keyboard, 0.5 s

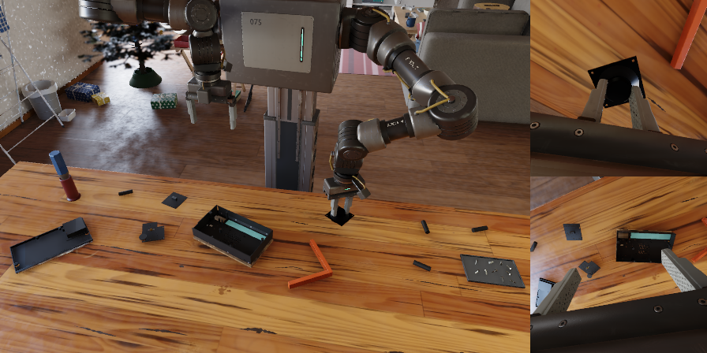R -156 536 935, 0 100 0, 96 0 -29, 110. L 219 799 839, 0 100 1, -97 0 -24, 31. Base. Camera 892, -1 62 78, 100 2 0

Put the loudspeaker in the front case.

L> a115 r9 s15 q41 x10
